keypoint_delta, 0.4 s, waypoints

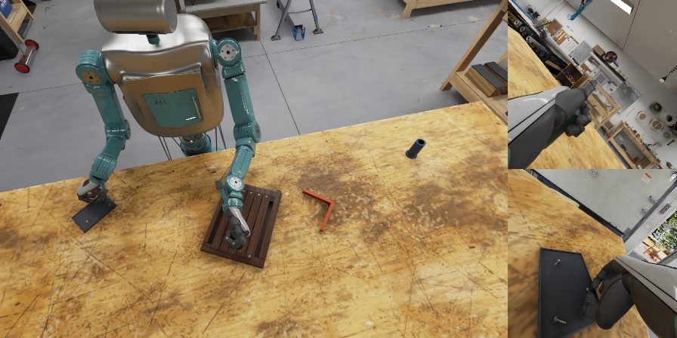R -673 959 471, -4 99 -16, -99 -5 -10, 3, tips 18 34 106, 18 60 108, 6 44 74. L -104 723 197, -52 -6 -85, -86 5 51, 0, tips 65 -95 80, 22 -33 67, 5 -29 64. Base. Camera 961, -2 84 54, 100 3 0

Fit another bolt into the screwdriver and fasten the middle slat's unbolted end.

R500504500496500500504500500t500499500i500500500m500500500 L501508500499497500499498500t500499500i500497495m500494494
